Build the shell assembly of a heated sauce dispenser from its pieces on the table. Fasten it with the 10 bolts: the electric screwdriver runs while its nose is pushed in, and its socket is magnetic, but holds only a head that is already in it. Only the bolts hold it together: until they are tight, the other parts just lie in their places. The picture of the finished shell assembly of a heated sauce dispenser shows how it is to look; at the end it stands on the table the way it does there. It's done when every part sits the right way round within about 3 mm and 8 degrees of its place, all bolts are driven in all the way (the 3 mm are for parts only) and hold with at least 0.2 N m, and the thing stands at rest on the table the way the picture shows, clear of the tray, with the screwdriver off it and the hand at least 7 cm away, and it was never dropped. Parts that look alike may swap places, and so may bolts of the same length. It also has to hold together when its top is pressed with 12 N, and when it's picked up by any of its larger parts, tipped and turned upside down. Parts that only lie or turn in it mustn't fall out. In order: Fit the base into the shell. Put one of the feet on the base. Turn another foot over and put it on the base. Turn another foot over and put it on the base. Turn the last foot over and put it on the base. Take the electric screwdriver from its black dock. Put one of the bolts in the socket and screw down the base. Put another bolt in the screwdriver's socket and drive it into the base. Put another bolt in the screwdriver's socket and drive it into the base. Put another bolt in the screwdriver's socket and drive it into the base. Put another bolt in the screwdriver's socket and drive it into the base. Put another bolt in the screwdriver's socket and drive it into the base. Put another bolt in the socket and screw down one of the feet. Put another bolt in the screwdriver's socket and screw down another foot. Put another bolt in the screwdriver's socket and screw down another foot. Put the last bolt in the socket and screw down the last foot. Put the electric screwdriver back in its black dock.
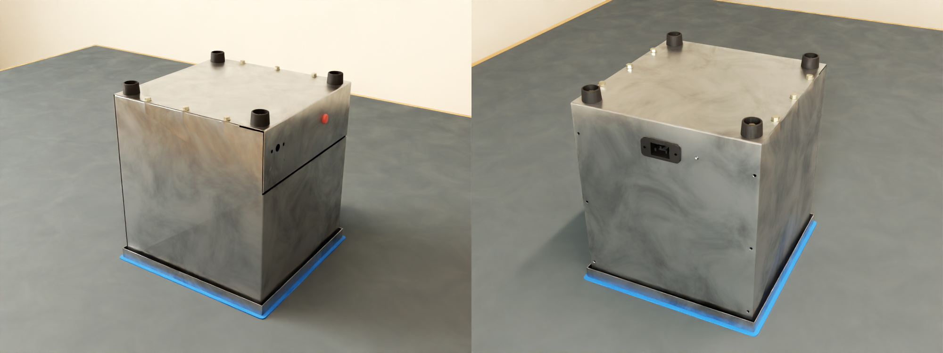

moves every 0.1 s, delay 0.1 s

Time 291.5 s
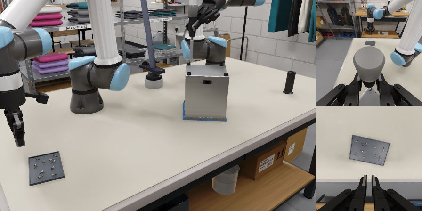C523 R402602424500600501558501419011 L529536517435558451439500580029

L464499480498501501500
L473501484
L484505489
L494505495
L499504498500500500500
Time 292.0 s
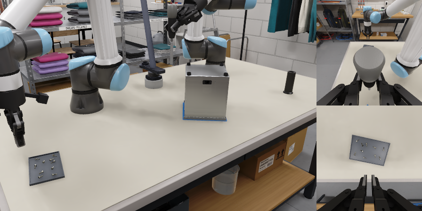C523 R402602424500600501558501419011 L511537508434557452441500581029

hold
hold
hold
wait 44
R501501500500501500500
R502502501500505500500
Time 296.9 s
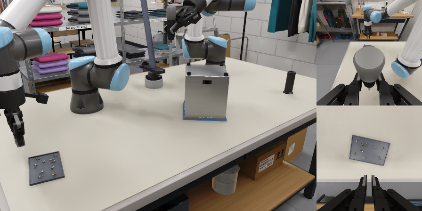C523 R402602424500600501558501419011 L511538508434557452441500581029

R504504502500509500500
R505505503500513500500
R506505503500516500500
R506505503500518500500
R506505504500518500500
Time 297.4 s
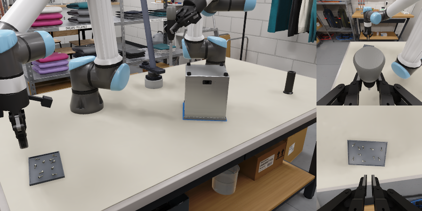C523 R404604425500600501542501409011 L511538508434557452441500581029

R506505503500518500500
R505505502500518500500
R504504502500518500500
R504504502500518500500
R505504502500518500500
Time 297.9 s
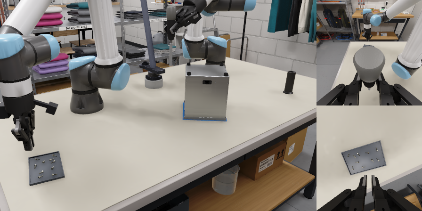C523 R407607427500600501509501400011 L511538508434557452441500581029

R504505502500518500500
R504504502500518500500
R505503502500518500500
R505503502500518500500
R504504502500518500500
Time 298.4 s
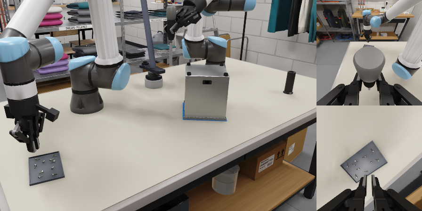C523 R409609428500600502474501403011 L511538508434557452441500581029

R504505502500518500500
R504505502500518500500
R504504502500518500500
R504503503499518500500
R504503503499518500500
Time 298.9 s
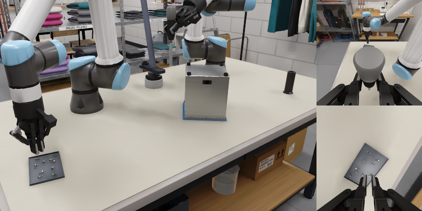C523 R411612429500600502443501418011 L511538508434557452441500581029

R504503503500518500500
R504504502500518500500
R505504502500518500500
R505504502500518500500
R505504502500518500500
